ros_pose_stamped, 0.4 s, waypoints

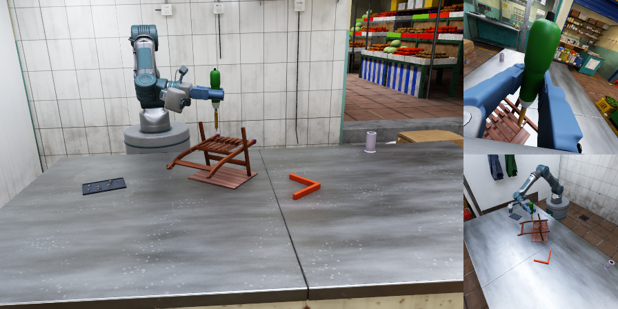R 683 337 324, 8 99 -12, 100 -8 0, 25. Base. Camera 1924 324 534, -95 3 -32, 5 100 -3
pose: {position: {x: 0.6834, y: 0.3369, z: 0.3239}, orientation: {x: -0.548, y: -0.507, z: -0.489, w: 0.451}}
gripper: {position: 0.0253}
base: {forward: 0.0000, left: 0.0000, turn_left: 0.000}

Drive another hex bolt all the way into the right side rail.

pose: {position: {x: 0.6861, y: 0.3538, z: 0.2760}, orientation: {x: -0.551, y: -0.496, z: -0.495, w: 0.453}}
gripper: {position: 0.0000}
